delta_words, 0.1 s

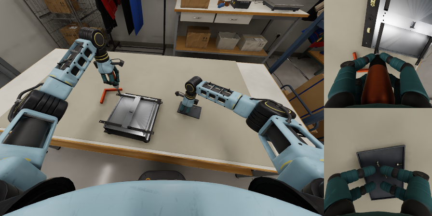R 161 600 405, 0 100 0, 49 0 87, 8, tips 19 -12 109, 19 12 109, -19 12 109, -19 -12 109. L -267 412 460, 2 100 -2, 0 -2 -100, 8, tips 21 11 129, 19 -13 130, -19 -3 129, -19 7 130. Base. Head 0 55. Camera 612, 0 82 57, 100 0 0

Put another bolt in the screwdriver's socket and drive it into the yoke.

R right 0 open 1t500500500i500500500m500501500r500500501 L down 4 near 1 tipaway 0 close 8t497484491i500529482m500527481r500470479 B500500500
